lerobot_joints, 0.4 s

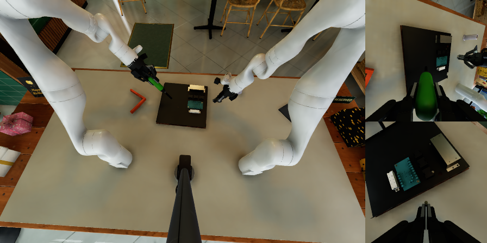R joints -2 33 -9 125 -52 26 101, 425 -171 74, 7 43 -90, 85 -49 -17, 2. L joints -8 27 -3 106 -37 63 31, 446 192 193, -10 -57 -82, -5 -82 57, 32. Camera -97 3 805, 45 2 -89, 5 -100 0
{"right_j1.pos": -2.4, "right_j2.pos": 32.6, "right_j3.pos": -9.0, "right_j4.pos": 124.8, "right_j5.pos": -51.8, "right_j6.pos": 25.6, "right_j7.pos": 100.8, "right_grip.pos": 2, "left_j1.pos": -7.6, "left_j2.pos": 27.0, "left_j3.pos": -3.3, "left_j4.pos": 106.4, "left_j5.pos": -37.2, "left_j6.pos": 62.5, "left_j7.pos": 31.4, "left_grip.pos": 37}

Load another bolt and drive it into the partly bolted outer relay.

{"right_j1.pos": -0.8, "right_j2.pos": 38.2, "right_j3.pos": -23.5, "right_j4.pos": 123.0, "right_j5.pos": -63.9, "right_j6.pos": 14.8, "right_j7.pos": 112.3, "right_grip.pos": 0, "left_j1.pos": -7.3, "left_j2.pos": 27.1, "left_j3.pos": -3.3, "left_j4.pos": 106.2, "left_j5.pos": -37.1, "left_j6.pos": 62.5, "left_j7.pos": 31.2, "left_grip.pos": 25}
